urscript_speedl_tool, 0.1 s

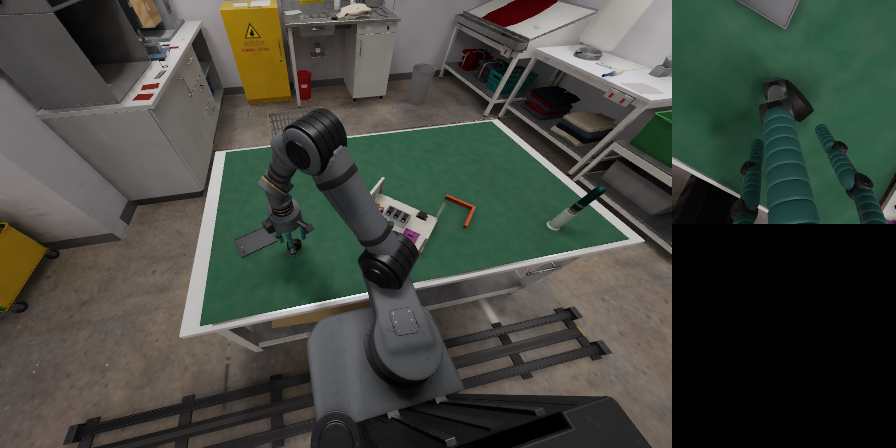R -158 706 436, 0 100 0, -20 0 98, 79. Base. Camera 773, 0 80 60, 100 0 0

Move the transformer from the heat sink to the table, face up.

speedl(in_tool([0.000, 0.000, 0.075, 0.00, 0.00, -0.09]), a=5)
rq_move(97)
set_base([0.000, 0.000, 0.00])
